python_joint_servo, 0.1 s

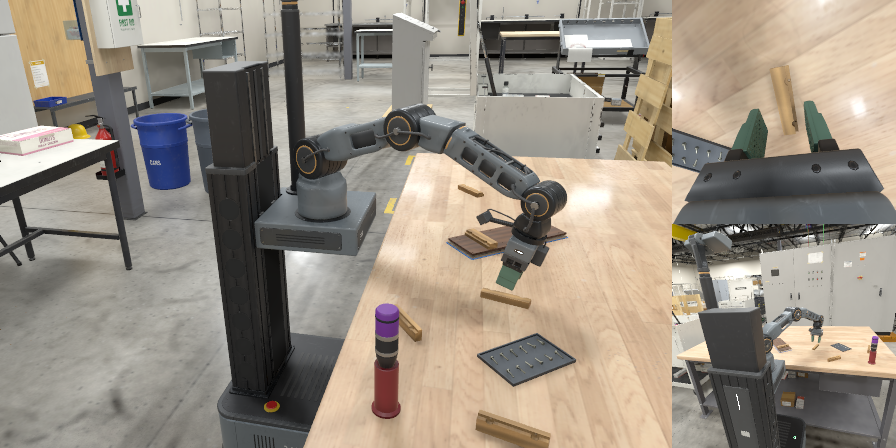R joints 29 62 52 -3 81 -10, 554 -280 63, -25 8 -97, 31 95 1, 47. Torso joints 432. Base. Camera 449 -1355 616, -23 89 -38, 97 24 -3
arm.servo_j([0.501, 1.086, 0.908, -0.047, 1.406, -0.176])
arm.gripper.move(0.047)
torso.move(0.432)
base.move(0.000, 0.000, 0.000)

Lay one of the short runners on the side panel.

arm.servo_j([0.500, 1.092, 0.911, -0.047, 1.397, -0.176])
